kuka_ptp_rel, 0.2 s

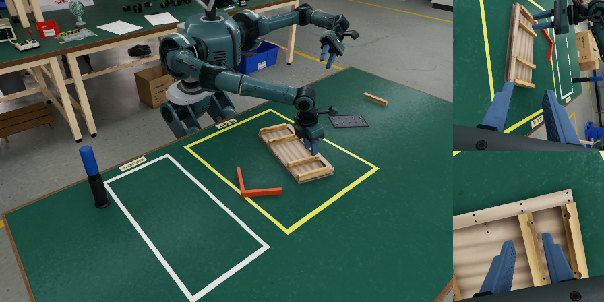R joints 98 21 -109 51 -65 71 -38, 642 -159 838, 12 22 -97, 89 -46 0, 33. L joints 104 70 -95 103 -38 55 2, 476 196 997, 22 -84 -50, -42 -54 72, 36. Torso joints 258. Base. Camera 1057 -1053 1535, -54 59 -60, 75 67 -1

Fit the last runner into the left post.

R: PTP_REL {A1 0.35, A2 0.02, A3 0.11, A4 0.01, A5 0.05, A6 0.38, A7 0.06}
